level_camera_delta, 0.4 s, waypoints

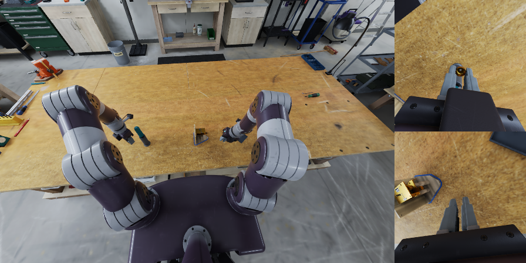R 169 750 424, -33 92 20, 91 36 -18, 12. L -401 693 379, 0 100 -1, -84 1 54, 19. Base. Camera 846, 0 84 54, 100 0 0

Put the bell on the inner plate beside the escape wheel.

R500500499500500500500 L588466496499520499496 B500500500
